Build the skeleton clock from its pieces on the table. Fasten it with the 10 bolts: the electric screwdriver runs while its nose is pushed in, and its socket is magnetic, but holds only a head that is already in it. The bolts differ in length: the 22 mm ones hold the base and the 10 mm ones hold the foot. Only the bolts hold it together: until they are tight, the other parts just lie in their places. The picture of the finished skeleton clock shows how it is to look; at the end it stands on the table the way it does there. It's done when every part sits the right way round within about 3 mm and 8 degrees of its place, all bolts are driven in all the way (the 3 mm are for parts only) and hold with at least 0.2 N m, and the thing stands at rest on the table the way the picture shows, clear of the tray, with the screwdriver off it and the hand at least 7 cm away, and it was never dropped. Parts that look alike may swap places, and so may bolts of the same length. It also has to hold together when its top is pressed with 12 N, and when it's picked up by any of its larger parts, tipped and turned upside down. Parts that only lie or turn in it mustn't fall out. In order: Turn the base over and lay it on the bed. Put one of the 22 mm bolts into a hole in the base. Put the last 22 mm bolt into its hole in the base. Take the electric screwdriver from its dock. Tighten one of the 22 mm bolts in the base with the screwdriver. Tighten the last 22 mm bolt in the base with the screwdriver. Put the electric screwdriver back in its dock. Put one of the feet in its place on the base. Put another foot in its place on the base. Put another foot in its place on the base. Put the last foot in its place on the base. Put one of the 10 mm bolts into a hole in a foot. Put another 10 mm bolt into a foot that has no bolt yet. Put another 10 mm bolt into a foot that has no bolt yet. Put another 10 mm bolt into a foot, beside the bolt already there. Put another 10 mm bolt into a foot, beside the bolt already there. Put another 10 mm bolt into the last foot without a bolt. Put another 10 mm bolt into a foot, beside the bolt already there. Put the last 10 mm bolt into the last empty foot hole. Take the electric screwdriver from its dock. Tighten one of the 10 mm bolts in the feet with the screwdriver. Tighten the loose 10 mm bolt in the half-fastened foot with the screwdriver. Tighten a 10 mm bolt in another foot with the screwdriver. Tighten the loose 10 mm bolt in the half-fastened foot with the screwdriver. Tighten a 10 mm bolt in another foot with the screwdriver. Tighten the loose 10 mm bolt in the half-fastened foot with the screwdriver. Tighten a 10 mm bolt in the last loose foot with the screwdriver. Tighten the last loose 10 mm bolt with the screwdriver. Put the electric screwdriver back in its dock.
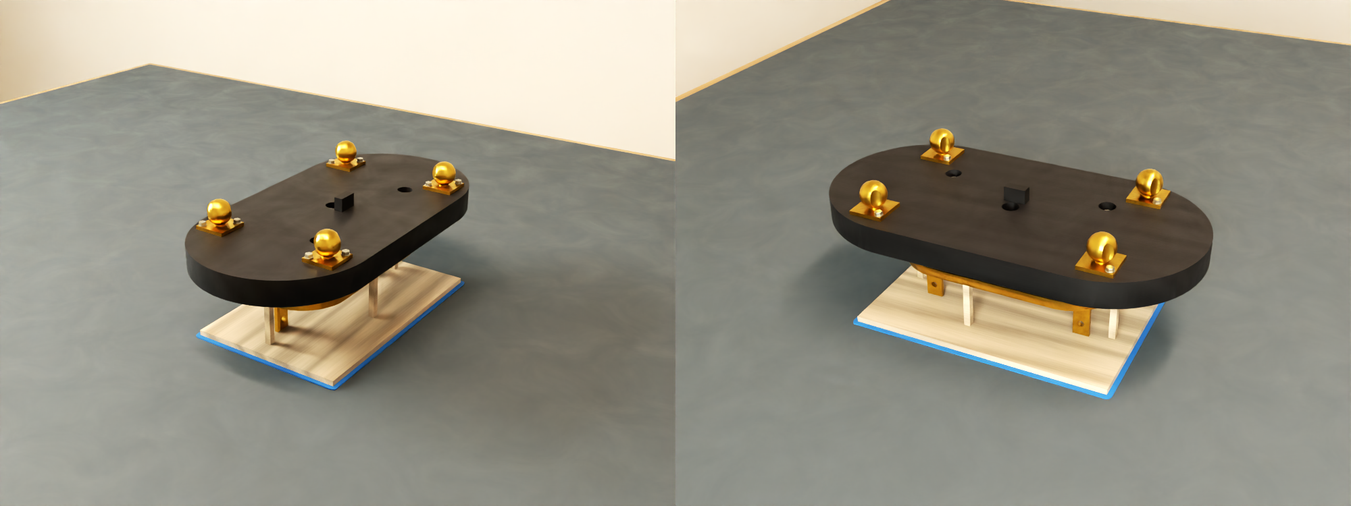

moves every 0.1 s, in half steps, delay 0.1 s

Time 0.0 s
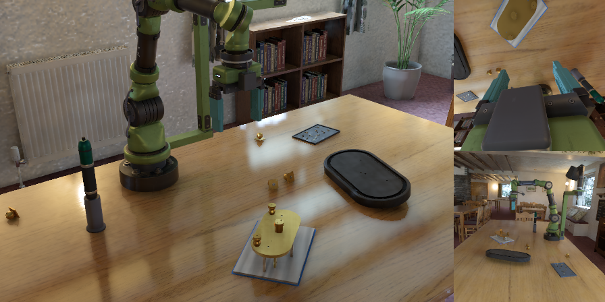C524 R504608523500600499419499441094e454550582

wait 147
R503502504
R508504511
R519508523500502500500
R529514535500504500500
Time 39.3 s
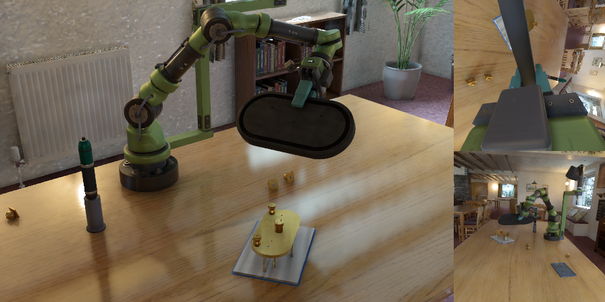C524 R542616567456562435463422450027e493568591

R453462476517542484500e463474489
R459464479517540482500
R463466479514540479500
R466470480512540479500
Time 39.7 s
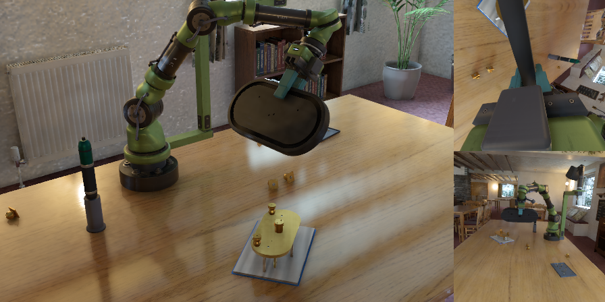C524 R531608563449577461438436455027e484562587

R470474481510540478500
R474476483510540476500
R478478480508540476500
R482480479506540477500
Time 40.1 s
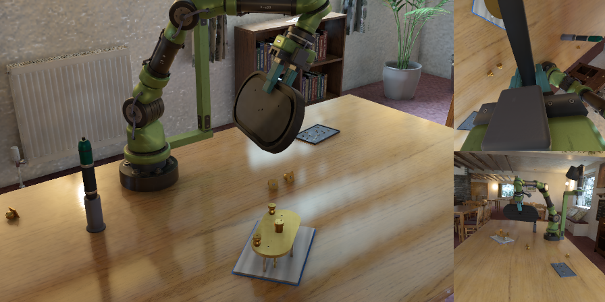C524 R525603558457589484415454473027e475557582

R484482479503538475500
R486484478503538475500
R488486478501540473500
R489486476497540474500
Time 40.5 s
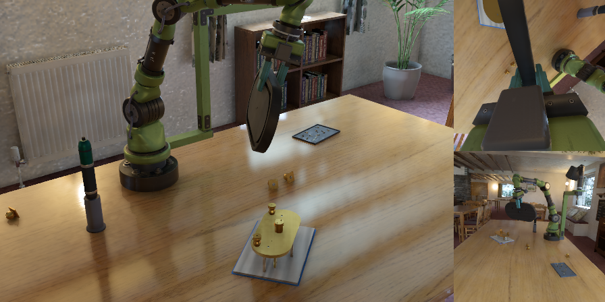C524 R522600553473596498404473500027e466554581

R491490473495540473500
R493492473495540473500
R492494471491538473500
R492496469489538474500
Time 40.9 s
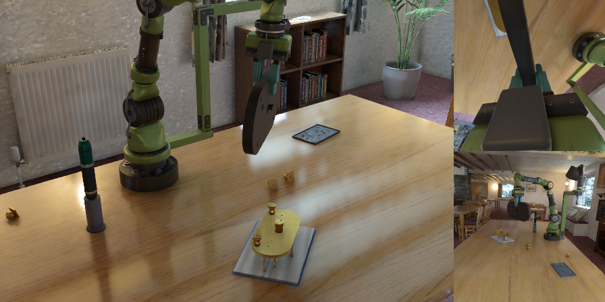C524 R520598548495600499405495531027e457550584

R494500469487538474500
R494502467485536474500
R495506464483528473500
R496510460480520471500
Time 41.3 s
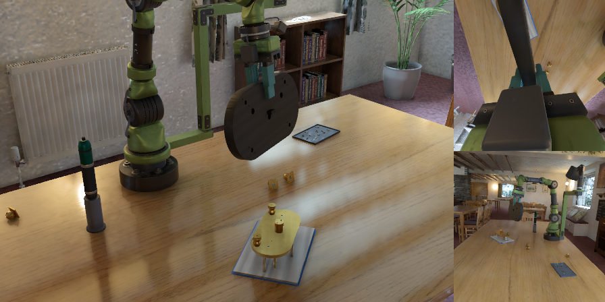C524 R519599541512599489417516553027e449548592

R498518458476512468500
R498524456473504466500
R498530456473494464500
R498536458473488464500
